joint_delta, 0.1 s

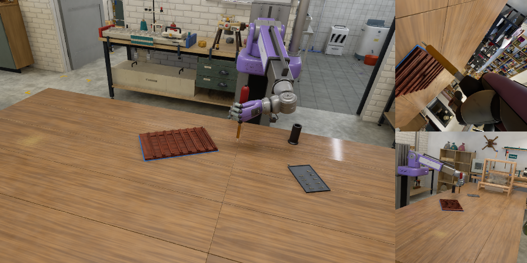R joints -14 75 123 -78 -86 8, 639 -79 179, -38 -92 -11, 91 -35 -22, 0, tips 36 64 103, 19 31 73, 5 29 74, -8 26 68, -20 28 66. Torso joints 655. Base. Camera 1623 38 663, -83 -20 -52, -27 96 5

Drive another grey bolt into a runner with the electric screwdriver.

R545501494508482506500t499502499i500498492m500500500r500500498l501501487 B500500500
